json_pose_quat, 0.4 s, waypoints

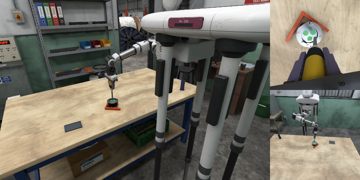R 677 168 195, 23 -7 -97, 97 12 22, 33. Base. Camera -361 636 678, 75 -50 -42, -56 -83 -2
{"arm": {"position": [0.677, 0.168, 0.195], "rotation": [0.112, 0.663, 0.739, 0.050], "gripper": 0.033}, "base": [0.000, 0.000, 0.000]}

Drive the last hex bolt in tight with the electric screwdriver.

{"arm": {"position": [0.657, 0.171, 0.197], "rotation": [0.014, 0.667, 0.745, 0.007], "gripper": 0.000}}
